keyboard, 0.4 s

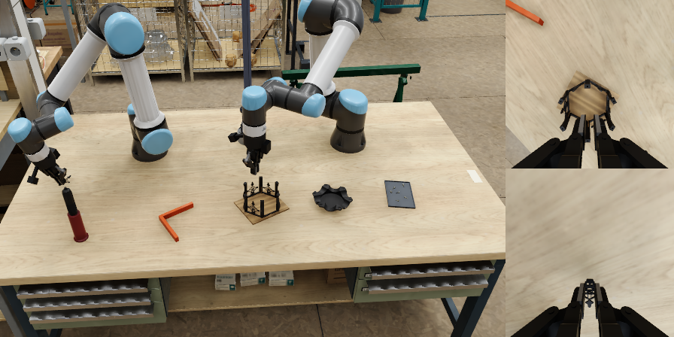R -731 1111 1388, 13 96 26, -92 3 38, 13. L -1 1001 1307, 0 100 1, 48 -2 88, 11. Camera 1168, -1 61 79, 100 1 0

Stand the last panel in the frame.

R> d87 r20 s8 i1 e9 l4 x4
